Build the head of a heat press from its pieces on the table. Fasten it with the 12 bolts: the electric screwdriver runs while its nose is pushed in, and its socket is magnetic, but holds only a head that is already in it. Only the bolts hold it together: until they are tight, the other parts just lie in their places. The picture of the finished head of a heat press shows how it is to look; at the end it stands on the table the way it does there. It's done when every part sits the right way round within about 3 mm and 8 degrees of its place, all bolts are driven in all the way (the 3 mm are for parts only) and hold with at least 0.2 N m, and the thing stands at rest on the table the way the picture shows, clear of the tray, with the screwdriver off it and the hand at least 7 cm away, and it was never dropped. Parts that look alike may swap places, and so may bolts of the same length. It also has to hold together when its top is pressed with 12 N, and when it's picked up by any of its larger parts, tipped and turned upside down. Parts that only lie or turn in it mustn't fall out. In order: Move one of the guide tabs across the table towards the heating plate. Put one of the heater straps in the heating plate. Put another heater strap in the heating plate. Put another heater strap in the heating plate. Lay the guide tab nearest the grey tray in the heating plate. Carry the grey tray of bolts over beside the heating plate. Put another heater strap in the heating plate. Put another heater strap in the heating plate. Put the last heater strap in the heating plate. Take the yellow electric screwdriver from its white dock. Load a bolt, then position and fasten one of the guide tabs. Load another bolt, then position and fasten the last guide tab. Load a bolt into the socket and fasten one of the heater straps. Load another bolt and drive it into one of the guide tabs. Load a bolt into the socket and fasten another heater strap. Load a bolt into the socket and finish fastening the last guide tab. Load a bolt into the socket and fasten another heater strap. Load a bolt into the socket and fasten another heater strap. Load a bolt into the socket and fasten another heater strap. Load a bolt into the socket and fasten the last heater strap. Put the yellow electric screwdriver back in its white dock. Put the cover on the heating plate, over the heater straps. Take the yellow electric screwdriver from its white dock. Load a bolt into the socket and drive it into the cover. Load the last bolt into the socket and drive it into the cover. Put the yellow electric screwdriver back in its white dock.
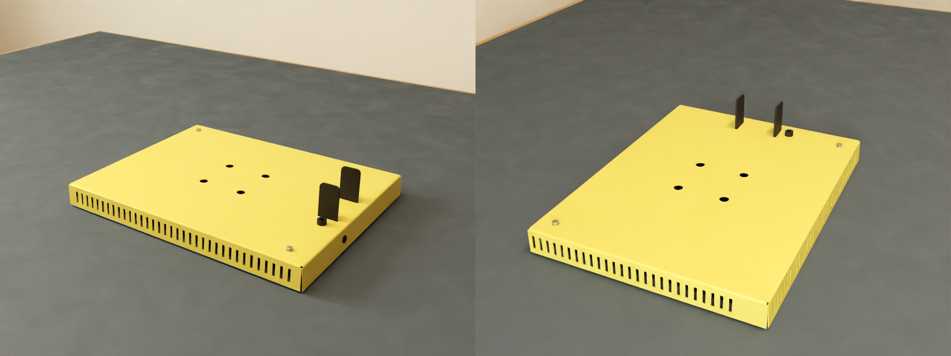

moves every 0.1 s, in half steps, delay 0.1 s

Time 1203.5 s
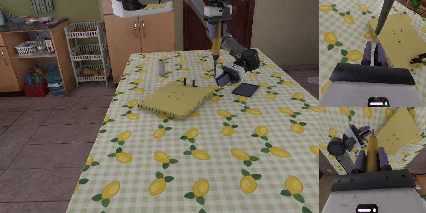C527 R558557514499600499404499473031e477516528 L563609517417542462459501591011e578575611

R495540562 L530494551490516459500
R494550576 L537492567488522446500
R494556587 L542490581489530437500
R496558591 L546488591492536432500
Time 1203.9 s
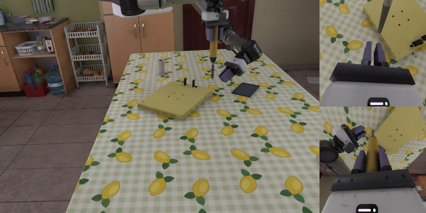C527 R557563524499600499404499473031e475521527 L568608525425558466468514594011e586576622

R498554585 L550486596495544431500
R498548573 L551484597498548433500
R497544559 L552484595503550437500
R497546543 L552484592508550440500
